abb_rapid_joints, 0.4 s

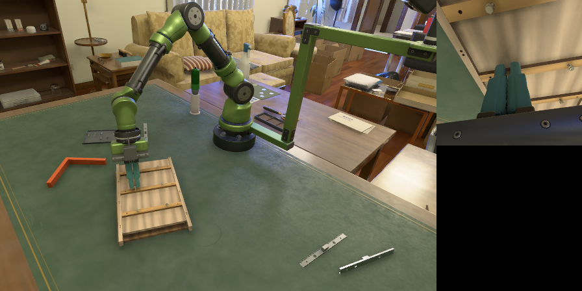R joints 18 34 20 103 -3 44 -85, 456 39 812, 13 28 -95, -90 43 0, 6. Camera 721 629 1331, -60 -60 -53, -73 69 5
MoveAbsJ [18.4,34.2,20.0,102.8,-3.0,44.0,-85.0], vmax, fine, tool0;
g_MoveTo 6.0;

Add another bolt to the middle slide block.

MoveAbsJ [18.3,34.7,19.9,102.5,-3.1,43.9,-85.0], vmax, fine, tool0;
g_MoveTo 21.0;
